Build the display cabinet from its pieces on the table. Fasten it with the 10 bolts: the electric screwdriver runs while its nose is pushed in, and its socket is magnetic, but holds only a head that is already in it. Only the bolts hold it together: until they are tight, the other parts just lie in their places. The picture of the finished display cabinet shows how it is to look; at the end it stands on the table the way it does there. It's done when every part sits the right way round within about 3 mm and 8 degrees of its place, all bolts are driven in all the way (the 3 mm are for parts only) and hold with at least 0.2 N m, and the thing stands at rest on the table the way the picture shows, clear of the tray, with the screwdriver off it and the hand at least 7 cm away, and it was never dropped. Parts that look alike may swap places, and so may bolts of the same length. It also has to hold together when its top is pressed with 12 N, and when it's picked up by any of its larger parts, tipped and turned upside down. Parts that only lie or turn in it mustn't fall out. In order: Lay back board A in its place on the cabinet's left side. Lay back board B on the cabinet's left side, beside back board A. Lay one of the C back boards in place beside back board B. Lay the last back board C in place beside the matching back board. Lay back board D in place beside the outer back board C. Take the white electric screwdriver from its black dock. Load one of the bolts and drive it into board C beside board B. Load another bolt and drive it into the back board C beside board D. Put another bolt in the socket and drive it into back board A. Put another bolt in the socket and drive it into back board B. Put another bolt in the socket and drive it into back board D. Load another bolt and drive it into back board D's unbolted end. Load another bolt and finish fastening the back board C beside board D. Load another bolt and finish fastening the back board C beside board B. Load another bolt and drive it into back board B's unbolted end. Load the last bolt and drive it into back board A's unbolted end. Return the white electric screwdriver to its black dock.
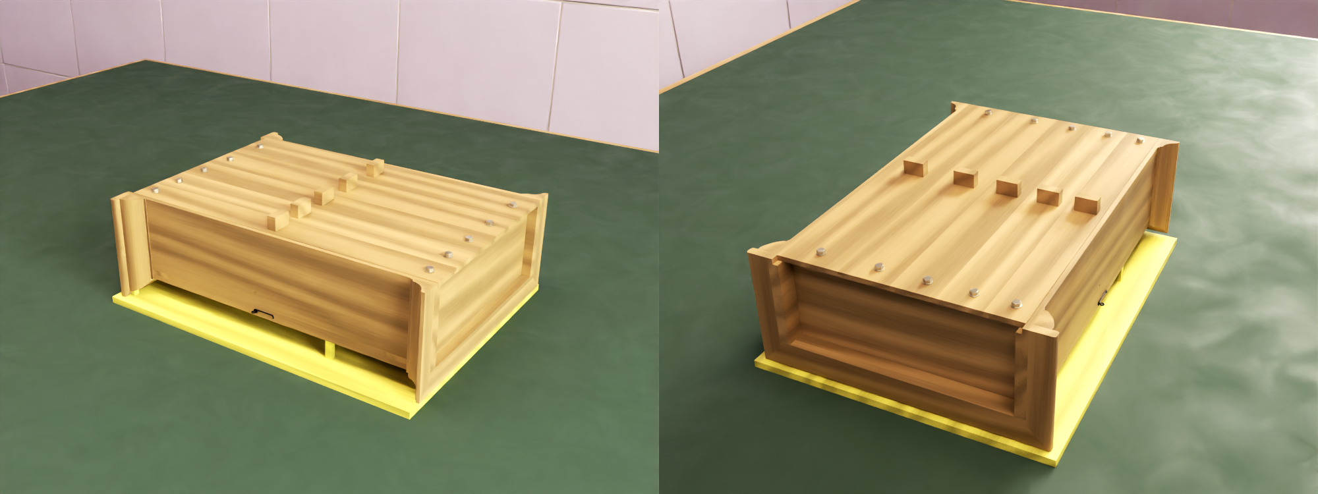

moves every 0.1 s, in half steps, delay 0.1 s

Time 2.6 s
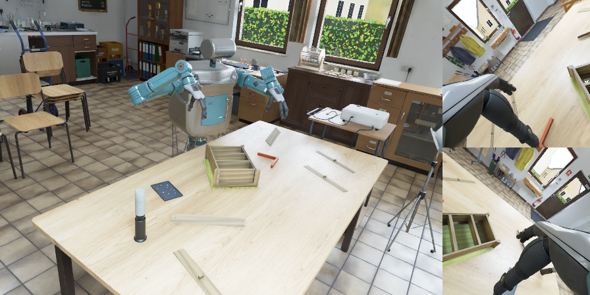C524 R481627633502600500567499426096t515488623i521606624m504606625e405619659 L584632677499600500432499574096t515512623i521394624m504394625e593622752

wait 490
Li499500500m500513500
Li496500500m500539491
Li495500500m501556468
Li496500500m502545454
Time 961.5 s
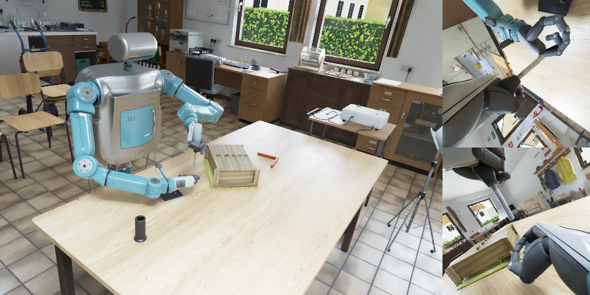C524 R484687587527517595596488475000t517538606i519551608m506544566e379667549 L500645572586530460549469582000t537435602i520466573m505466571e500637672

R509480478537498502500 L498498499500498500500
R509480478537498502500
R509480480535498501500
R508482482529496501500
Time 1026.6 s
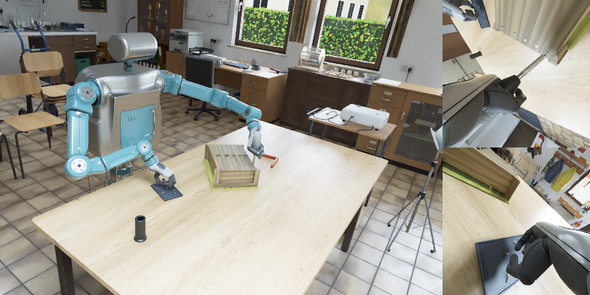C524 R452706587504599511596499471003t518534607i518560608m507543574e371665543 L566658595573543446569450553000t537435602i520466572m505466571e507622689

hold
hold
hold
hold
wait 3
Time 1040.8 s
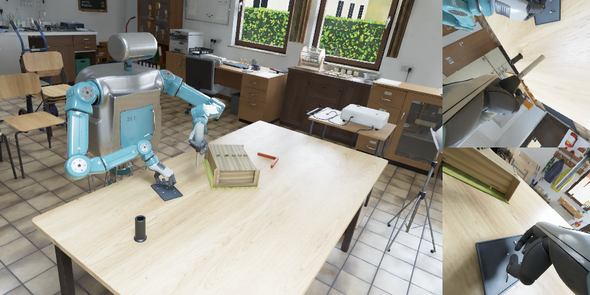C524 R452706587504599511596499471003t518534607i518560608m507543574e371665543 L497645567566530431575471559000t536435602i519466572m505466571e502635681

L494498498
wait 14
Li502490483
Lt497495498
hold
hold
hold
hold
hold
hold
hold
Lm501492483
Lt497495497
hold
hold
hold
hold
hold
hold
hold
hold
hold
Lt497496497
hold
hold
hold
hold
Lm500492483
hold
hold
hold
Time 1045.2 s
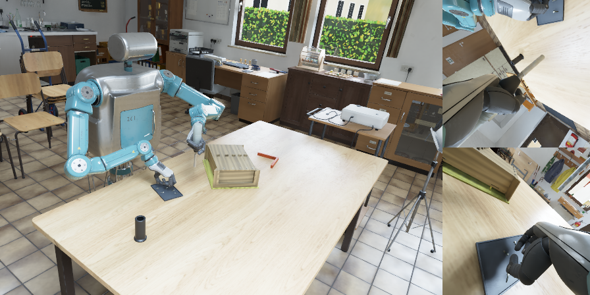C524 R452706587504599511596499471003t518534607i518560608m507543574e371665543 L497645567566530431575471559000t537435602i519466572m505466571e502635680

hold
hold
hold
hold
hold
Lm501492483
Lt498497499
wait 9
R503502505
R503504509
R503506509500502500500
R503506509
R504506508
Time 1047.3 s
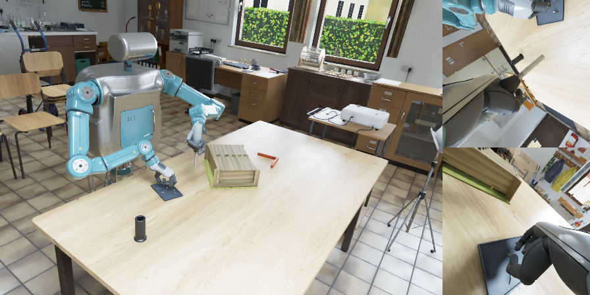C524 R453707589504599511595499470003t518534607i518560608m507543574e372666545 L497645567566530431575471559000t537435602i519466572m505466571e502635680

R504508506
R503512505
R501512503
R500510500 Li503490483
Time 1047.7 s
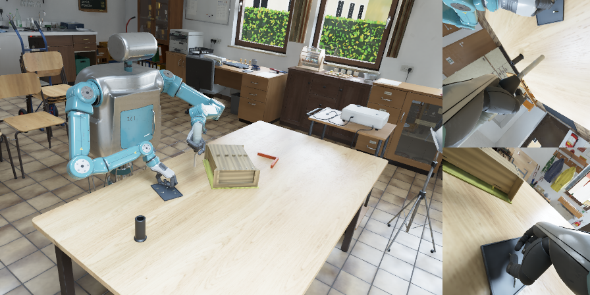C524 R453710590504599511595499470003t518534607i518560608m507543574e372667546 L497645567566530431575471559000t537435602i519466572m505466571e502635680

R501506498
R501504498
R501504498
R498506499
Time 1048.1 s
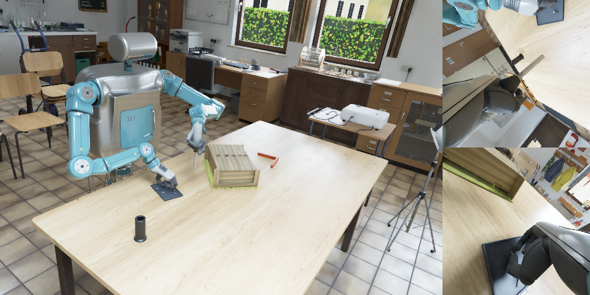C524 R454711590504599511595499470003t518534607i518560608m507543574e372667546 L497645567566530431575471559000t537435602i520466572m505466571e502635680

R500506500
R500504500
R500500500 Lt497496498
hold
hold
Li502490483
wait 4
Rt500505500i500495500
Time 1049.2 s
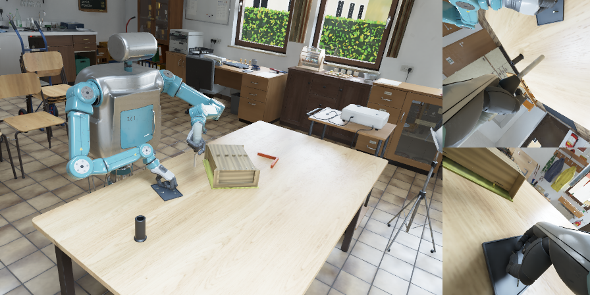C524 R454712590504599511595499470003t518534606i518560608m507543574e372667546 L497645567566530431575471559000t537435602i520466572m505466571e502635680

R499502502
Ri501495500
R499502502i501495500
hold
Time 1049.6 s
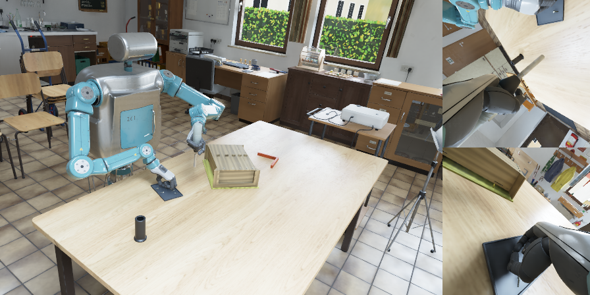C524 R454712590505599511595499470000t518539606i519555608m507543574e372667546 L497645567566530431575471559000t537435602i520466572m505466571e502635680

R500502500t500502500i500497500
Rt500499500i499500500
Rt500501499i500498499m500500498
Rm500500497
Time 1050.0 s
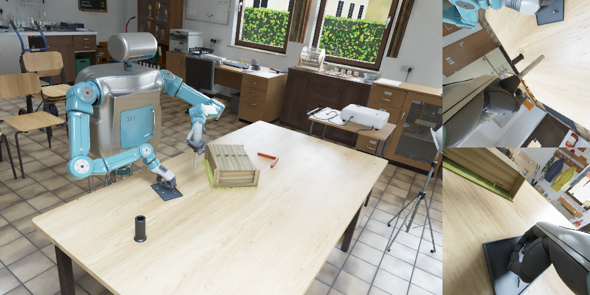C524 R454712590505599511595499470000t518539606i519552608m507543574e372667546 L497645567566530431575471559000t537435602i520466572m505466571e502635680

Rt500502499i500497499m500500497
R500498500m500500497
R500494500m500500497
R500486500m500500497
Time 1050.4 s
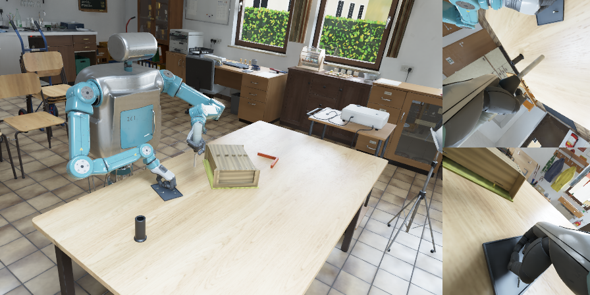C524 R454712590504599511595499470000t517539606i519551608m507543570e372667546 L497645567566530431575471559000t537435602i520466572m505466571e502635680

R502478501m500500497
R502480501m500501498
hold
hold
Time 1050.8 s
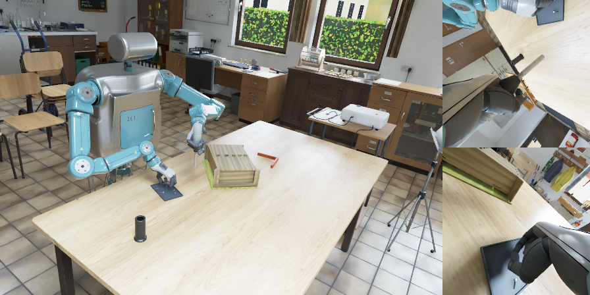C524 R454708590504599511595499470000t517539606i519551608m507544567e373667546 L497645567566530431575471559000t537435602i520466572m505466571e502635680

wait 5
Lt497496497
hold
R502500501499498497500
R511498499493488496500 L502496501
R520494498486476491500 L501496503t497497499
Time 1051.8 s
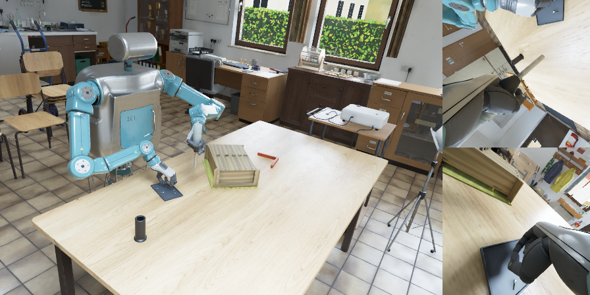C524 R455708590506599508596497474000t517539606i519551608m507544566e373666545 L497645567566530431575471559000t537434601i520466572m505466571e502635680

R529490495480464485500
R532488492472458482500
R532486492468458481500
R530484491469460479500e517474474
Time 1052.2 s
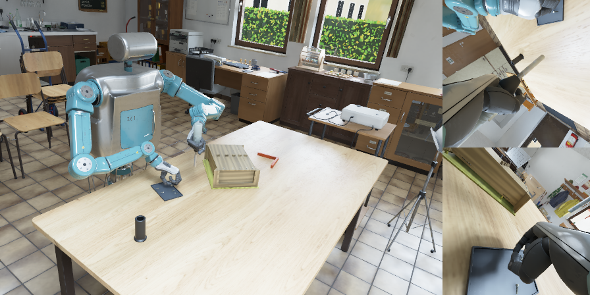C524 R462705588517598492598483504000t517539606i519551608m507544566e377662541 L497645567566530431575471559000t537435601i520466572m505466571e502635681

R531482489467460479500
R531480489465462478500
R533476490463464477500
R533476488463466477500 L499500502
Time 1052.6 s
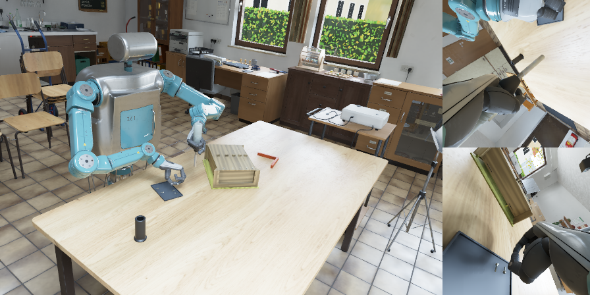C524 R470700584538589475589473538000t517539606i519551608m507544566e380657536 L497645567566530431575471559000t537435601i520466572m505466571e502635681

R533476488462468475500 L498500499500502500500
R531474489462468475500
R528472490460470474500e513478485
R528470490458474474500 L497498501
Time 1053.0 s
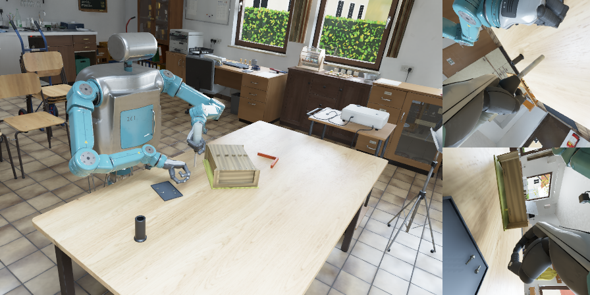C524 R478694581560570462571474565000t517539606i519551608m507544566e383653533 L497645567565529430576471558000t537435601i520466572m505466571e502635681

R526466492458476474500
R524464491456478473500i501498498
R524462491457480471500 Lt498497499
R522462490459482472500
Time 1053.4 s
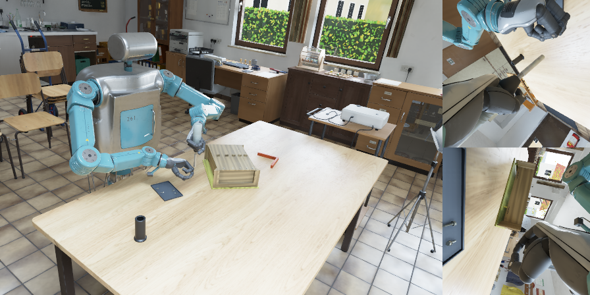C524 R484685579579542455554486583000t517539606i520552608m507544566e384650531 L497645567565529430576471558000t537435601i520466572m505466571e502635681

R515466492464486475500
R510474495472490482500e504490493
R505484497484494491500
R501494498495498496500
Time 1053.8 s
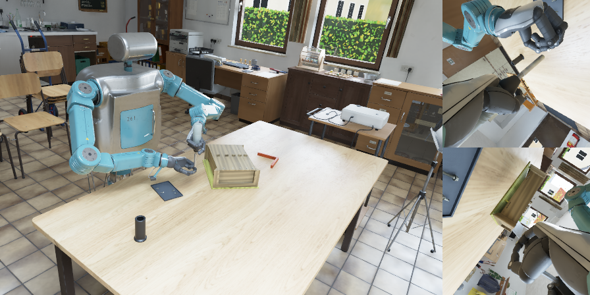C524 R487678577587522455546497589000t517539606i520552608m507544566e385648530 L497645567565529430576471558000t537435602i520466572m505466571e502635681

hold
hold
Lm501492484
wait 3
Rt501502499
hold
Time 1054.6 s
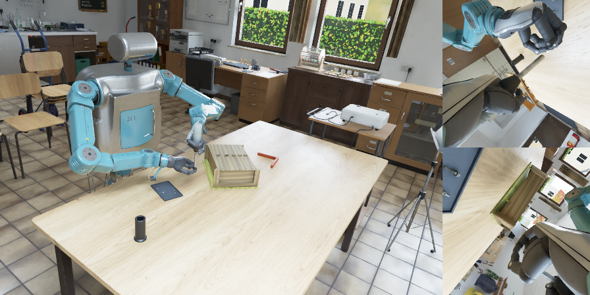C524 R487678577587521455546497589000t517539606i520552608m507544566e384649530 L497645567565529430576471558000t537435602i520466572m506466571e502635681

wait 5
Lt497496498
Li501490483
hold
hold
Li502490483
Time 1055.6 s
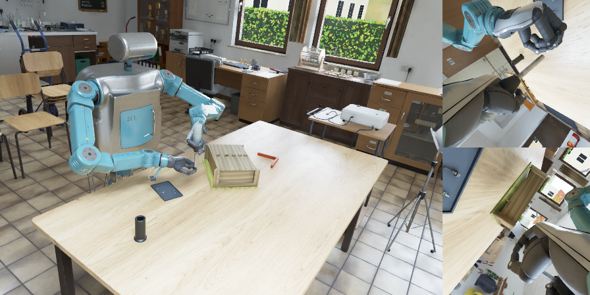C524 R487678577587521455546497589000t518539606i520552607m507544566e384649530 L497645567565529430576471558000t536435602i520466572m505466571e502635681

hold
Lm501492483
hold
hold
hold
hold
Lt497496498
hold
hold
Li503490483
hold
hold
hold
Lm500492483
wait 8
Lt498496497m501492483
hold
L499506497502502501500
L499516497499506502500
Ri500497498 L498518499499506502500
L499516502502504501500
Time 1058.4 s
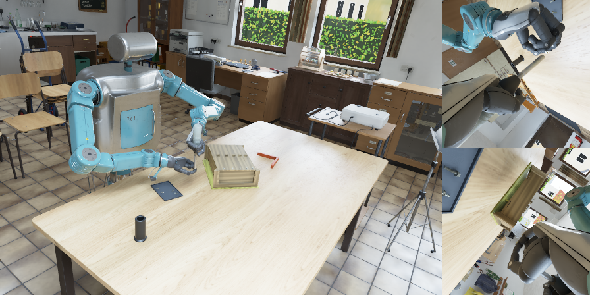C524 R487678577587521455546497589000t518539606i520552607m507544566e384649530 L496648566563529428578471556000t537434601i520466572m505466571e502636682

L498510499t498497499
Rt500502500 L500506500502498501500
L499504502
L501500503500496500500
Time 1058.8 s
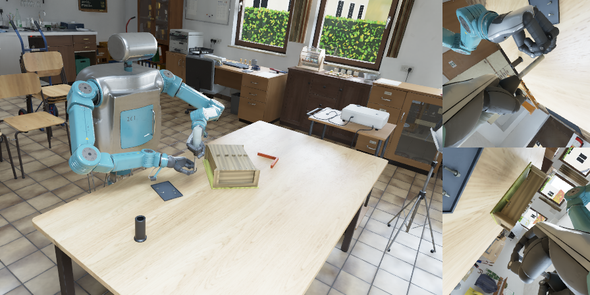C524 R487678577587521455546497589000t518539606i519552608m507544566e384649530 L496650566563529428577471556000t537435601i520466572m505466571e501636682

hold
L500500500501496503500i502490483
L499502502501496503500
L499502502502496501500
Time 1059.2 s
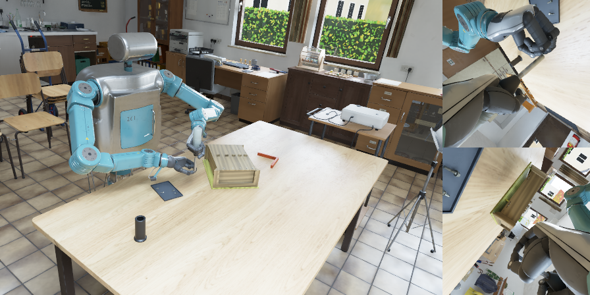C524 R487678577587521455546497589000t518539606i519552608m507544566e384649530 L497650567565529430576471558000t537435601i520466572m505466571e501638682

hold
L500500500500496500500
L500496500t497496498
L498490499
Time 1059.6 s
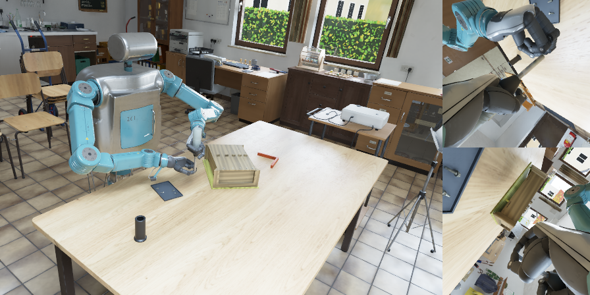C524 R487678577587521455546497589000t518539606i519552608m507544566e384649530 L497650567567529432574471560000t537435601i520466572m505466571e500639681

R500498500 L497482501
L497478501
R500500500 L499478502
R500502500 L500482500
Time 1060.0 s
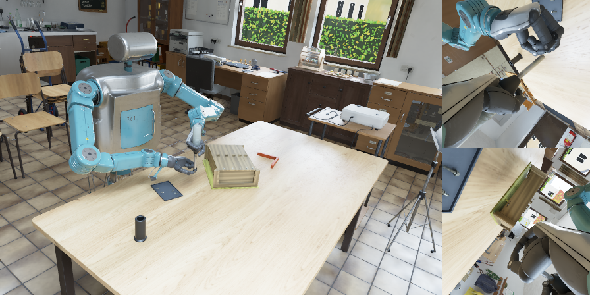C524 R487678577587521455546497589000t518539606i519552608m507544566e384648530 L497646567567529432574471560000t537435601i520466572m505466571e501637681

L500488500
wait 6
Lt497497499
hold
hold
hold
Lt497496498
hold
Rt499502499
hold
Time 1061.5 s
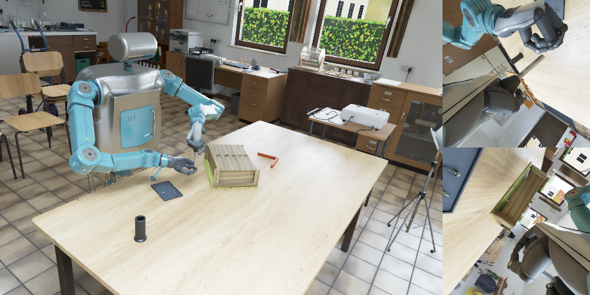C524 R487678577587521455546497589000t518539606i519552608m507544566e384649530 L497645567567529432574471560000t537435602i520466572m505466571e501636680

hold
hold
hold
hold
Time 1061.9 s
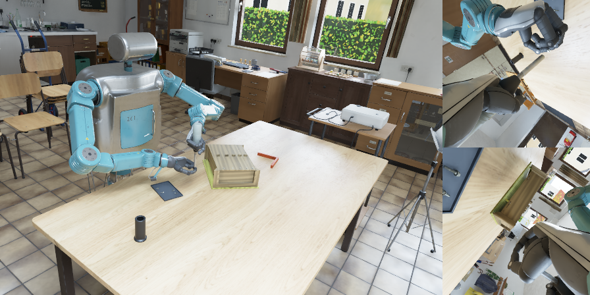C524 R487678577587521455546497589000t518539606i519552608m507544566e384649530 L497645567567529432574471560000t537435602i520466572m505466571e501636680

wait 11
Lt497496497
hold
hold
hold
hold
hold
Lt498496499
hold
hold
Lt497496498
hold
hold
L498510499501504503500
L498520499501508503500
L500524500502506501500
L498520499
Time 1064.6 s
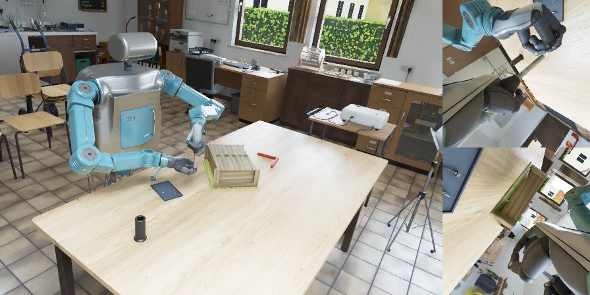C524 R487678577587521455546497589000t518539606i519552608m507544566e384649530 L496648567565529430576471558000t537435602i520466572m505466571e501637682

R500498500 L497512501
L497506501500498500500
L501502503502496501500
L501500503501496503500
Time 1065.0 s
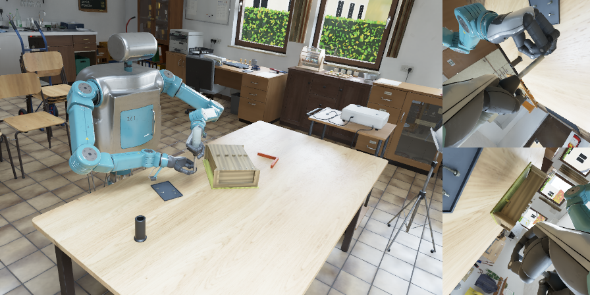C524 R487678577587521455546497589000t518539606i519552608m507544566e384649530 L496650567565529430576471558000t537435602i520466572m505466571e500638682

hold
L499500502502498501500
L499500502502496501500
L499500502500496500500
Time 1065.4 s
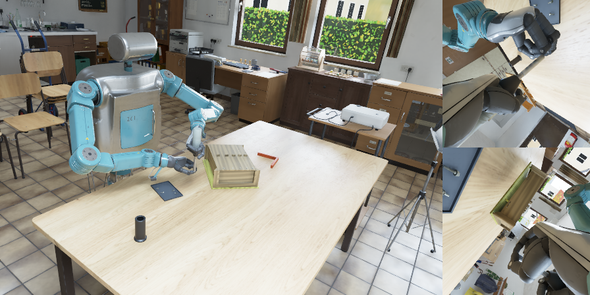C524 R487678577587521455546497589000t518539606i519552608m507544566e384649530 L497650567567530431575471560000t537435602i520466572m505466571e500639682

L497500501500496500500
hold
L500496500
L500490500
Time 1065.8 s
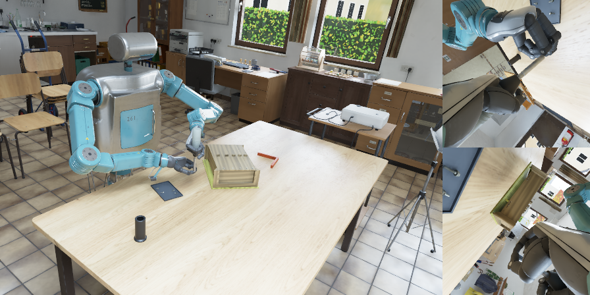C524 R487678577587521455546497589000t518539606i519552608m507544566e384649530 L497650567568529433573471562000t537435602i519466572m505466571e500640681

L500482500
L498478499
L500478500
Rt501502499i500498499 L500482500t497496497
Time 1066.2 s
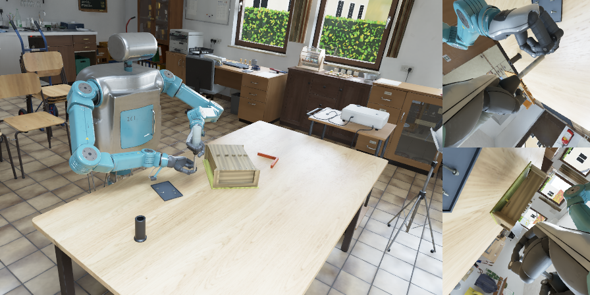C524 R487678577587521455546497589000t517540606i519550607m507544566e384648530 L496647567568529433573471562000t537435602i519466572m505466571e501638681

R499502502
L500496500
R500500500
hold
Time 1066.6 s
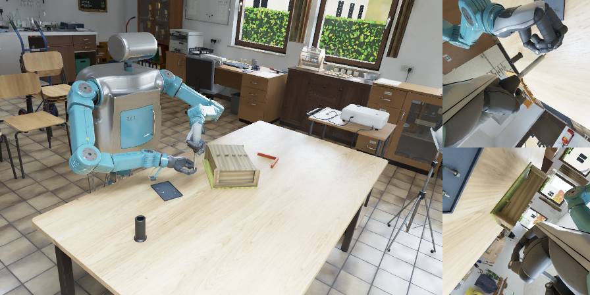C524 R487678577587521455546497589000t518540606i519550607m507544566e384649530 L497645567568529433573471562000t537434601i519466572m505466571e501637680

hold
hold
hold
Lt498497499
hold
Lm501492484
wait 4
Li501490484
hold
hold
hold
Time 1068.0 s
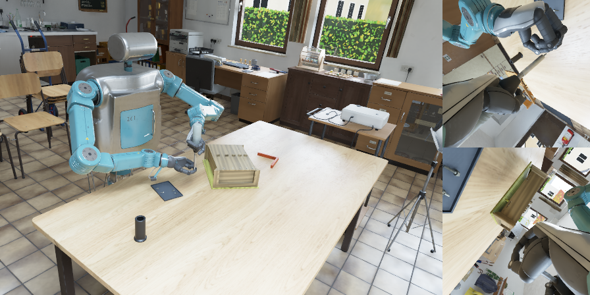C524 R487678577587521455546497589000t518540606i519550607m507544566e384649530 L497645567568529433573471562000t537435602i519466572m506466571e501637680

Lt497497498
Li502490483
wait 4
Lt498497499
hold
hold
Li503490483
hold
hold
Lm500492483
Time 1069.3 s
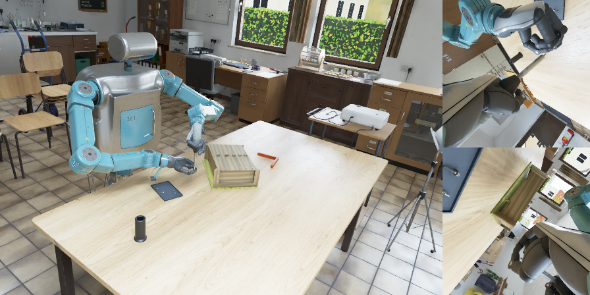C524 R487678577587521455546497589000t518540606i519550607m507544566e384649530 L497645567568529433573471562000t537435602i520466572m506466571e501637680

hold
Lt497496498
hold
hold
hold
hold
Lm501492483
hold
Li502490483
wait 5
Lt498495498
hold
hold
hold
hold
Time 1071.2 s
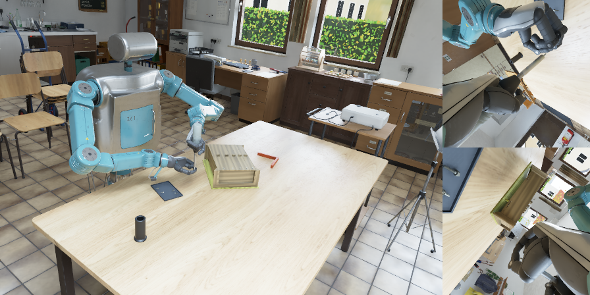C524 R487678577587521455546497589000t518540606i519550607m507544566e384649530 L497645567568529433573471562000t537435602i520466572m505466571e501637680

hold
hold
R492500506i500499500 L505498510502496501500
R476500515t500498500i499503500m499500502 L515500532504486501500
R462502521503504505500t500495501i499508501 L525502559506476502500
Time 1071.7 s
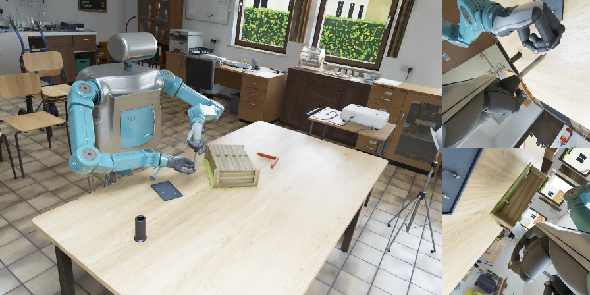C524 R485678579587521455546497589000t518540606i519551607m507544567e383649530 L498646570571530436570470565000t537435602i520466572m505466571e501637682

R448504523506512513500t500494501i499510501m500498505 L538502582506468500500t497495497
R451508520513520519500m500499505 L546502591506462500500
R469510511517528525500m500499504e518510514 L551502588508460502500
R485510506522532530500 L550500586508460502500
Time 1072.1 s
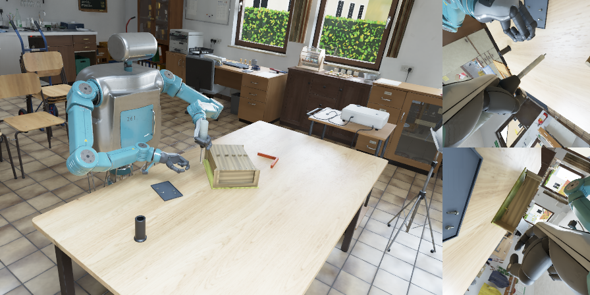C524 R476680582576537447558496581003t518534607i518560608m506543572e383651532 L508646590585532458552467579000t537435602i519466572m505466571e500638694

R492512504524532531500t500499500m500501502 L545502586508458502500
R493514502526534530500 L543502588508458502500
R491514501527534528500 L542502590508460502500
R492516499530534525500 L545502593507460504500
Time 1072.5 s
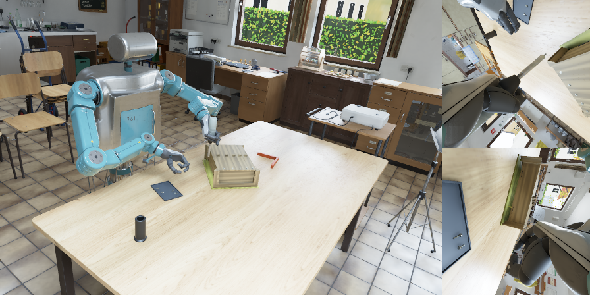C524 R473685583551562441577497564004t518533607i518561608m506544574e389655537 L518647610593534486527463589000t537435602i519466572m505466571e499636703

R492514498530534523500 L550502598507458504500t497496497
R490514497533532521500 L552502599507458504500
R490512497534532518500e506508515 L548504596505460504500
R490514497535534516500 L545506595504460506500
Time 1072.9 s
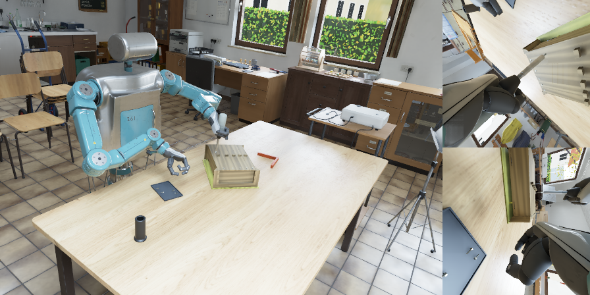C524 R469689582526582449591497542004t518533607i518561608m506544574e391657542 L529648632592537515501460592000t537434601i519466572m505466571e497631715

R490514497535534514500 L545506595506460506500
R490514497536532512500 L543506592506460506500
R490516497537532510500 L541506592504460506500
R491518495537532508500 L543506592502460507500
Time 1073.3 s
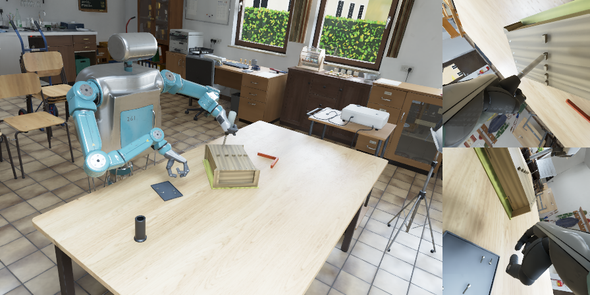C524 R466693583507595470598498518004t518533607i518561608m506544574e389661545 L539650653582539542476456587000t537434601i519466572m505466571e494626724

R489516494539532504500 L545504593502460507500i502491483
R487516494537534502500 L547502593502460507500
R488518492538534500500 L550502592502460507500
R488518492537532497500 L552502593502462507500
